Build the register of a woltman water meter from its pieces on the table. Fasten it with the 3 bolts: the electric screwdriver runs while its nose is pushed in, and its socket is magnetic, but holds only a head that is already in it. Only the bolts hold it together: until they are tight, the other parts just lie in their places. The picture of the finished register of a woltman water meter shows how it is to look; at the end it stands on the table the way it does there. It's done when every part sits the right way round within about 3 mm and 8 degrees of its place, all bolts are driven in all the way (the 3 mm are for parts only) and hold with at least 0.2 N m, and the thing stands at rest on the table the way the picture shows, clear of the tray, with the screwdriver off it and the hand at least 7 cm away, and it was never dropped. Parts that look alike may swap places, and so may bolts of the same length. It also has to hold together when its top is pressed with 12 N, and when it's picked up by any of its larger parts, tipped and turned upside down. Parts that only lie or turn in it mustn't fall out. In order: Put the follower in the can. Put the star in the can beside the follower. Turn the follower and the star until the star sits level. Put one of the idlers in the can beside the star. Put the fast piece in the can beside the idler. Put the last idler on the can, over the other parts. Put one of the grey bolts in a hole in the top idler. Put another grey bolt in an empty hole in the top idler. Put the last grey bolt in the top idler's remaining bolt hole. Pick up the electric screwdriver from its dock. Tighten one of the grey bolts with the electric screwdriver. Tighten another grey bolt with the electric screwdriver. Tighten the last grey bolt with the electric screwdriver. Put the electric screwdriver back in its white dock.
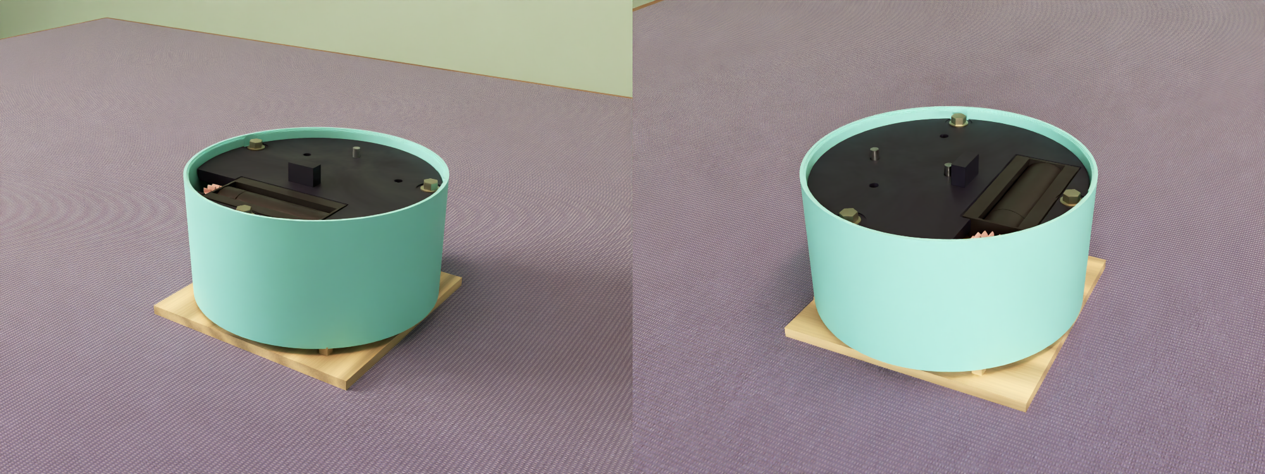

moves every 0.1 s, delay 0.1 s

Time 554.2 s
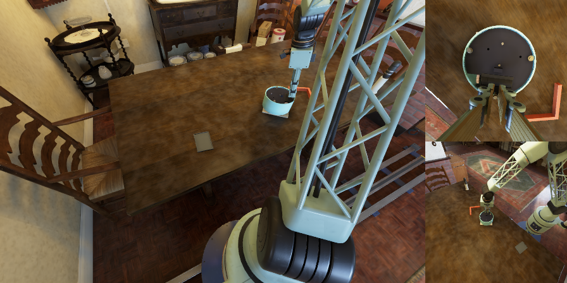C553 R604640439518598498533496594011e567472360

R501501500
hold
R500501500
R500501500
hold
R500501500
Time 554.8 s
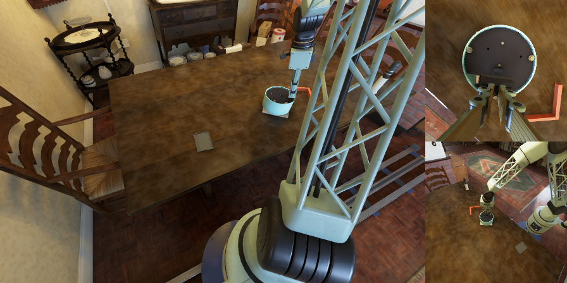C553 R604640439518598498532496595011e568472360

R500502500
R500502500
R500502500
R500502501
R500502501
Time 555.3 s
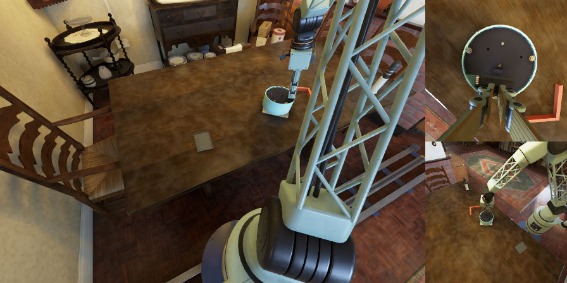C553 R604641439518598498532496595011e568472361

R499502501
hold
hold
hold
hold
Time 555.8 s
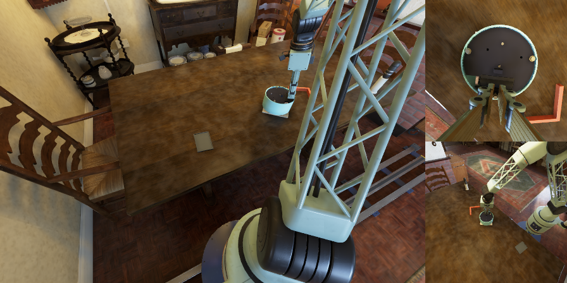C553 R603642439518598498533496594011e568473361

hold
R500500500500500500514
R500500500500500500506
hold
hold
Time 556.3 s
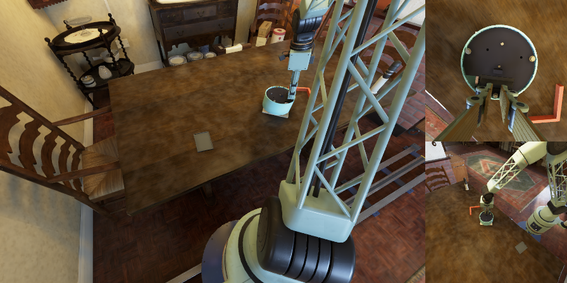C553 R603642439518598497533496594021e568473361

hold
hold
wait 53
R500499500
R500495500
R500489500
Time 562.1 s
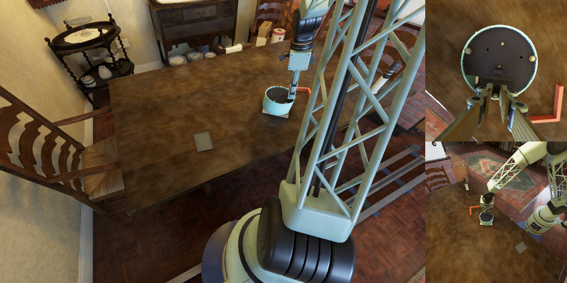C553 R603642439518598498533496594017e568473361

R499479500
R499474501
R500476500
R501483500
R500491500
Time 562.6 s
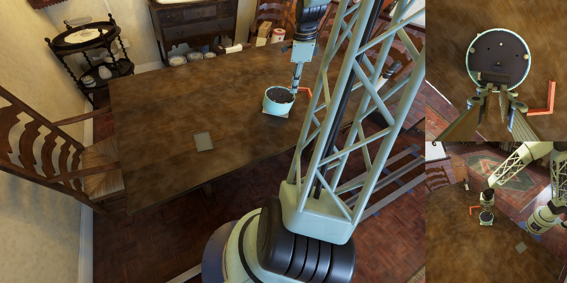C553 R603632439518598498532496595017e566468356

hold
hold
hold
hold
B500499500
B500493500
